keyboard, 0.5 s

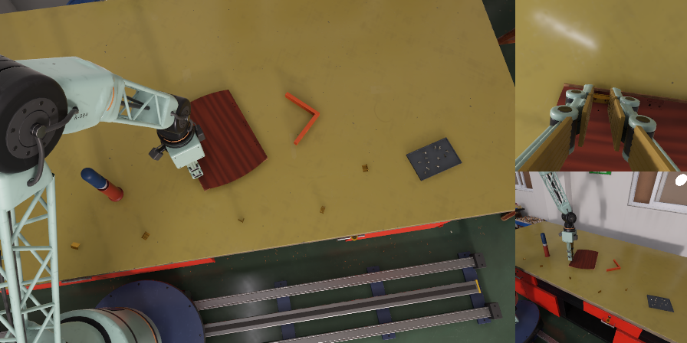R -200 1176 376, 3 100 -8, -46 8 89, 21. Base. Camera 1235, -1 95 30, 100 1 0

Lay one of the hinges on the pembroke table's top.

> f8 x21
